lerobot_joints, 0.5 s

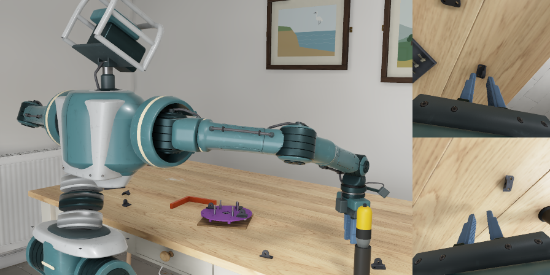R joints 85 66 -104 70 -85 72 38, 477 -510 63, 0 1 -100, -58 -82 0, 24. L joints 78 88 -100 77 94 -69 95, 351 614 57, 0 0 -100, -96 -28 0, 24. Torso joints 363. Base. Camera -771 -1121 543, 72 68 -14, 68 -73 0
{"right_j1.pos": 85.4, "right_j2.pos": 66.4, "right_j3.pos": -104.2, "right_j4.pos": 69.8, "right_j5.pos": -84.9, "right_j6.pos": 72.1, "right_j7.pos": 38.0, "right_grip.pos": 21, "left_j1.pos": 78.4, "left_j2.pos": 88.1, "left_j3.pos": -99.5, "left_j4.pos": 77.4, "left_j5.pos": 94.5, "left_j6.pos": -69.0, "left_j7.pos": 94.8, "left_grip.pos": 21, "t1.pos": 363.1, "forward.pos": 0.0, "left.pos": 0.0, "turn_left.pos": 0.0}

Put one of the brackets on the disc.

{"right_j1.pos": 81.6, "right_j2.pos": 64.8, "right_j3.pos": -102.3, "right_j4.pos": 51.8, "right_j5.pos": -80.4, "right_j6.pos": 71.8, "right_j7.pos": 39.1, "right_grip.pos": 21, "left_j1.pos": 78.4, "left_j2.pos": 88.1, "left_j3.pos": -99.6, "left_j4.pos": 77.4, "left_j5.pos": 94.5, "left_j6.pos": -69.0, "left_j7.pos": 94.8, "left_grip.pos": 21, "t1.pos": 363.2, "forward.pos": 0.1, "left.pos": -0.1, "turn_left.pos": 0.0}
